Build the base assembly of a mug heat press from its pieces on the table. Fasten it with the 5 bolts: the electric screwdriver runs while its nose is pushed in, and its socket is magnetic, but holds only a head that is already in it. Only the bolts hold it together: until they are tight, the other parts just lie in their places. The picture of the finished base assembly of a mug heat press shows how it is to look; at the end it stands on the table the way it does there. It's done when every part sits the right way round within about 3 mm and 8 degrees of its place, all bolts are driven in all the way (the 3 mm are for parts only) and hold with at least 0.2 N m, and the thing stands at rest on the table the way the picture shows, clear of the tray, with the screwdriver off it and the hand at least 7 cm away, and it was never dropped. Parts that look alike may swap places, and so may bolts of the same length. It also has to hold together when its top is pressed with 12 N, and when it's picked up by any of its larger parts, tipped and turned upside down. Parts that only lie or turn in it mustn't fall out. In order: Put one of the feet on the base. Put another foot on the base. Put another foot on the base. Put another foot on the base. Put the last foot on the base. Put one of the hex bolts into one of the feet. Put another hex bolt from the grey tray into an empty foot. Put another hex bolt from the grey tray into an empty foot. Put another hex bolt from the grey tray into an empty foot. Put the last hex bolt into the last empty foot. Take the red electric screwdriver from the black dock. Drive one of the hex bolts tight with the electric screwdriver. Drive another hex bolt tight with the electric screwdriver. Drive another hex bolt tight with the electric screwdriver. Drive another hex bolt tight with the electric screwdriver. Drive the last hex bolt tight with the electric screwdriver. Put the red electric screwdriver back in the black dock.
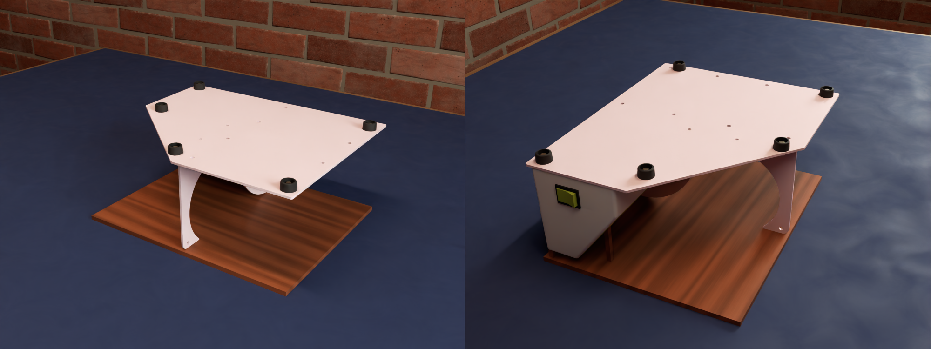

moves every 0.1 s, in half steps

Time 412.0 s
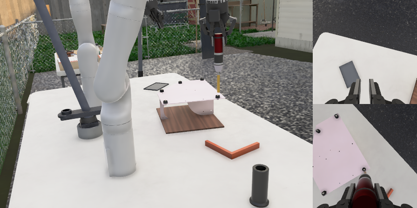C519 R556540539511597524592499460032e495454463 L506535686536590524555500417014e412450627

R499498497
hold
hold
hold
hold
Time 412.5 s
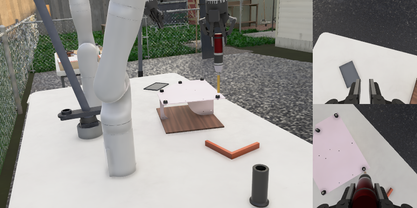C519 R556540538511597524592499460032e495454463 L506535686536590524555500417014e412450627

hold
hold
hold
hold
hold
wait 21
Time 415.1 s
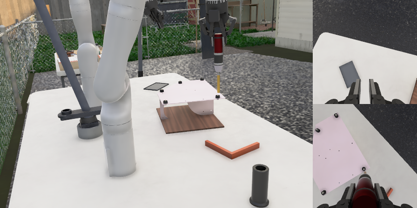C519 R556540538511597524592499461032e495454463 L506535686536590524555500417014e412450627

R499500504503500499500
R500500506504500500500
R500502506504500500500
R500502506504500500500
R499504504
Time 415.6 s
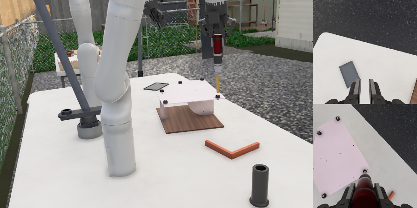C519 R556541540511596527592500461032e494454463 L506535686536590524555500417014e412450627

R500502500
R501504498
R501504498
hold
R500500500
hold
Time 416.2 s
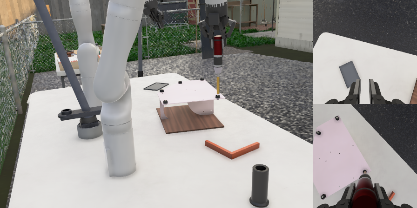C519 R556542540512596527592500460032e494454463 L506535686536590524555500417014e412450627

hold
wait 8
R499500497503500499500
R497500497
hold
hold
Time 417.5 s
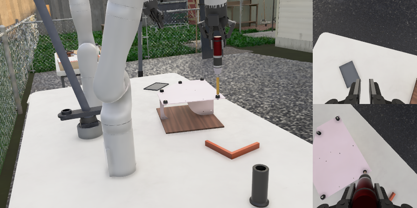C519 R556543539512595528592500460032e493454462 L506535686536590524555500417014e412450627

R500498500
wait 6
R500500500
R500504500
R500508500
hold
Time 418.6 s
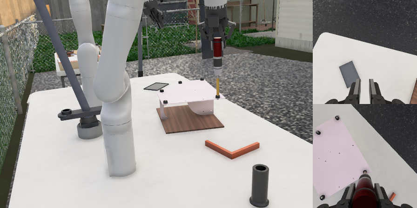C519 R556544539512595528592500460032e493454462 L506535686536590524555500417014e412450627

hold
R497500501
hold
hold
R499500502
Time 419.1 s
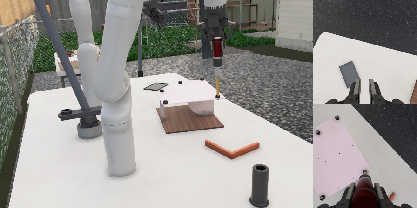C519 R556544539512595528592500460032e493454462 L506535686536590524555500417014e412450627

hold
R499502502
hold
hold
hold
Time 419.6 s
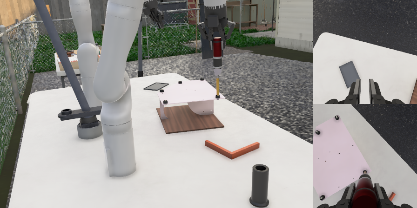C519 R556544540513595527592499460032e493454462 L506535686536590524555500417014e412450627

hold
hold
hold
hold
hold
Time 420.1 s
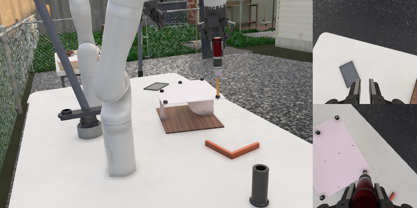C519 R556544540513595527592499460032e493454462 L506535686536590524555500417014e412450627

hold
hold
R500498500
R500496500
hold
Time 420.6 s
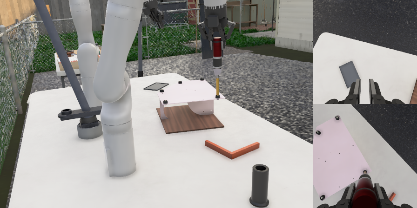C519 R555544540512595528592500461032e493454462 L506535686536590524555500417014e412450627

hold
R502500501
R500502500
R500504500
hold
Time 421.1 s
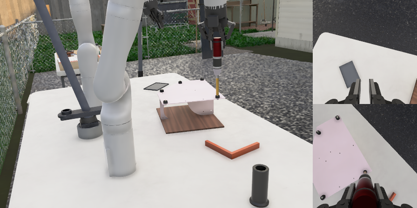C519 R555544540512595528592500461032e493454462 L506535686536590524555500417014e412450627

hold
hold
hold
hold
hold
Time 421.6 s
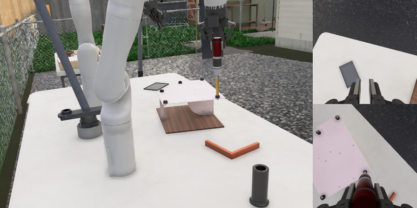C519 R555544540512595528592500461032e494454462 L506535686536590524555500417014e412450627

hold
hold
R500502500
R500498500
R500492500
R501484498498500499500
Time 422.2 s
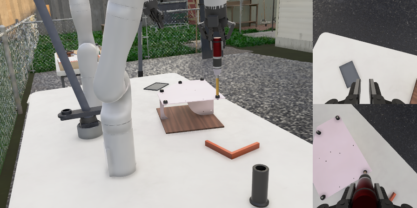C519 R555544540512595528592500460032e493454462 L506535686536590524555500417014e412450627

R503476497
R504482495496500500500
R505490493493500502500
R503496497493500502500
hold
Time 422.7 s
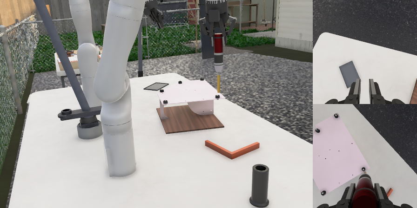C519 R556540538511597523592499461032e495454464 L506535686536590524555500417014e412450627

hold
R501498498
hold
hold
hold
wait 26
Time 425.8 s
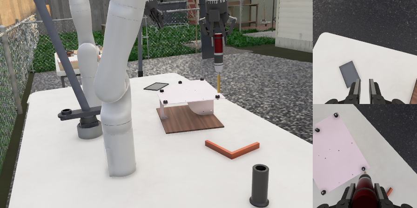C519 R556540538511597523592499461032e495454464 L506535686536590524555500417014e412450627

R495498502503500499500
R492500503506500496500e482496491
R490500504507500494500
R490502504506500496500
R492502503503500497500
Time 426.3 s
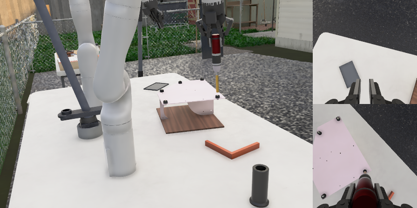C519 R554541539514595527592497461032e490453462 L506535686536590524555500417014e412450627

R498504499
R498502499
R497504501
R500504500
hold
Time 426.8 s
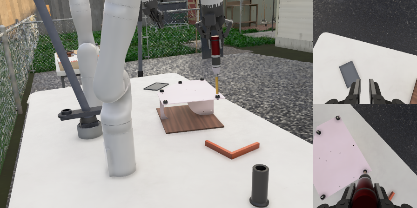C519 R554542539515595527592497460032e490453462 L506535686536590524555500417014e412450627

hold
R500498500
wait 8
R502500501
R503500503499500502500
hold
hold
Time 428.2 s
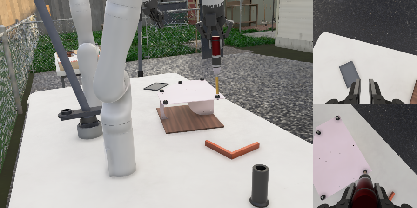C519 R554543540514595527592498460032e491453462 L506535686536590524555500417014e412450627

hold
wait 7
R500504500
R500510500
R500508500
hold
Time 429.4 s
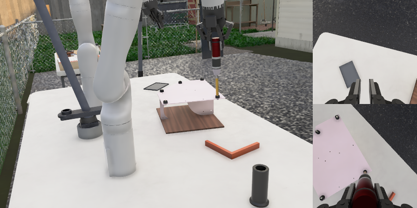C519 R554544540514595527592498460032e492453462 L506535686536590524555500417014e412450627

hold
hold
R502498501
R502496501
hold
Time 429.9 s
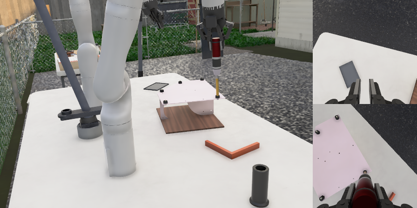C519 R555544540514595527592498460032e492453462 L506535686536590524555500417014e412450627

R499498502
R499500502
hold
hold
hold
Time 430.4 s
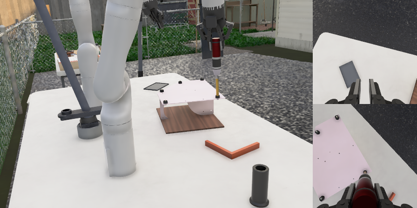C519 R555544540514595527592498460032e492453462 L506535686536590524555500417014e412450627

hold
hold
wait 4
R500500500
R500502500
R500504500
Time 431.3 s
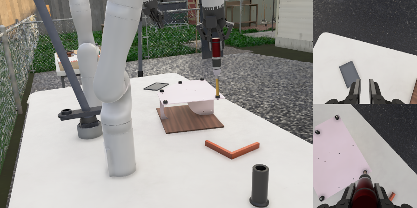C519 R555544540514595527592498460032e492454462 L506535686536590524555500417014e412450627

R501506498
R501510498
R501510498
R500510500
hold
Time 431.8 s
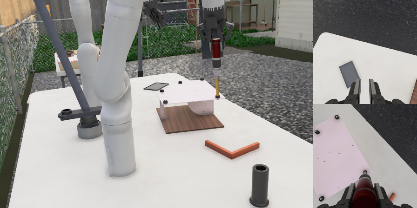C519 R555545540514595527592498460032e492454462 L506535686536590524555500417014e412450627

R498510499
hold
hold
R501510498
hold
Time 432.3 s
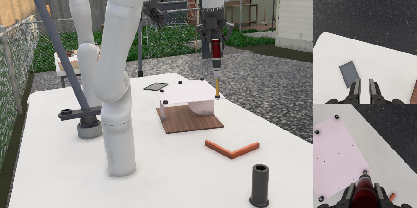C519 R555545540514595527592498460032e492454462 L506535686536590524555500417014e412450627

R500510500
hold
hold
hold
hold
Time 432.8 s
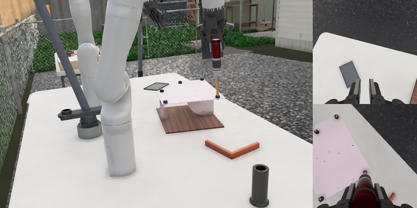C519 R555545540514595527592498460032e493454463 L506535686536590524555500417014e412450627

hold
R501510498
hold
R498510499
hold
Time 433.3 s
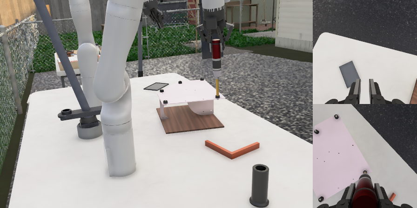C519 R555546540514595527592498460032e493454462 L506535686536590524555500417014e412450627

hold
hold
R501510498
hold
hold
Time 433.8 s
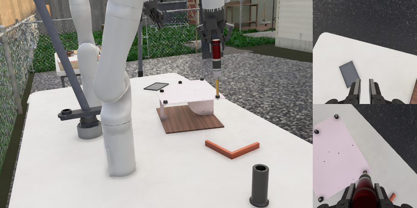C519 R555546540514595527592498460032e493454462 L506535686536590524555500417014e412450627

hold
hold
R498510499
hold
hold
